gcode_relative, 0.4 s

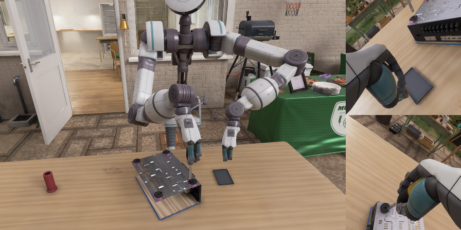R 744 -93 253, -6 2 -100, 100 0 -6, 24, tips 21 34 153, 34 77 154, 8 80 154. L 571 125 93, 1 0 -100, -94 34 -1, 0, tips 25 -51 133, 28 -66 134, 8 -55 84. Base. Camera 1485 -258 782, -90 11 -42, 13 99 -1

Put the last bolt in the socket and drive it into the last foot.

T1 G91 G1 X0.0 Y0.0 Z0.0 A0.0 B0.0 C0.0 S8.6
T2 G91 G1 X-10.7 Y0.6 Z2.2 A3.4 B-1.9 C-8.2 S0.0
